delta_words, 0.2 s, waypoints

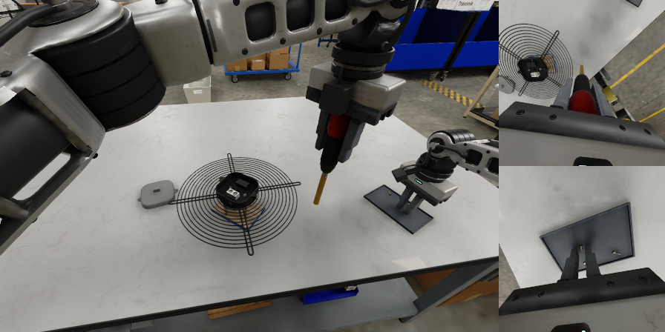R 430 470 385, 0 100 -1, -39 0 92, 13. L 139 209 296, 0 100 0, 62 0 -78, 35. Base. Head 0 40. Camera 1248, 0 64 77, 100 0 0

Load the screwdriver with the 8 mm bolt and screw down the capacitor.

R right 2 down 3 away 1 tipaway 0 L up 1 close 10 B500500500 E499500
